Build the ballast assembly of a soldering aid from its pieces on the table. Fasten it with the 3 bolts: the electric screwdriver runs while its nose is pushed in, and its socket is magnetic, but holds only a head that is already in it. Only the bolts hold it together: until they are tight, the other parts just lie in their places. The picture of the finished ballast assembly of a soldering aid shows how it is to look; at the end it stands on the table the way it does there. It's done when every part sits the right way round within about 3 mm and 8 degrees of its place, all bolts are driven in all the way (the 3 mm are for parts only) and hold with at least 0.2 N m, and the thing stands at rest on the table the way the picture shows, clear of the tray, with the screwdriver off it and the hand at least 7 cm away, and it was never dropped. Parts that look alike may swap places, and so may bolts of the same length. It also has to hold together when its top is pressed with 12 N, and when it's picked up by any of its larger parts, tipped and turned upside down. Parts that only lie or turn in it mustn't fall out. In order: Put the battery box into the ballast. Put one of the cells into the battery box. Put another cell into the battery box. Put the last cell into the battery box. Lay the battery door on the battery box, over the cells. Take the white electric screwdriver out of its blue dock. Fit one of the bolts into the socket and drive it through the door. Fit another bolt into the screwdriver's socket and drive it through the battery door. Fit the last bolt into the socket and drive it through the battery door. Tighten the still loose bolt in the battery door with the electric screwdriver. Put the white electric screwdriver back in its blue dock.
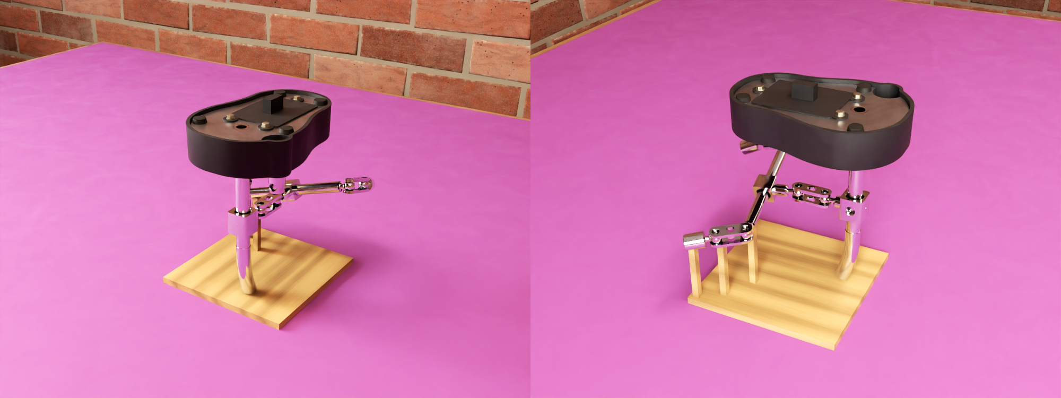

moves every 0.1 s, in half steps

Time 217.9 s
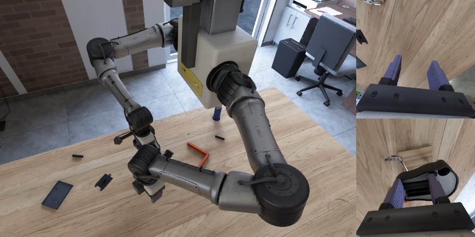C547 R466693384500600500441500580051e421618446 L478674326499600500568500426055e551607295

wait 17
R501500498500500500514
R501500498500500500507
hold
hold
hold
hold
hold
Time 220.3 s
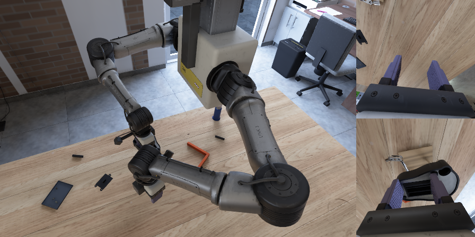C547 R466693383500600500441500580058e422618446 L478674326499600500568500427055e551607295

hold
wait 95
R499494502
R495476504499498502500
R478464511498494504500
R446468525494486506500
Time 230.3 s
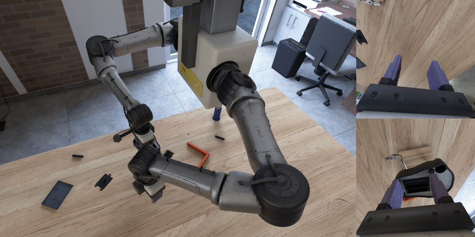C547 R465690384500600500440500580058e420615448 L478674326499600500568500427055e551607295

R417478537491478509500
R398482541489474512500
R396484537489472512504e467472582
R397486535487472511500
R400490534487472511500
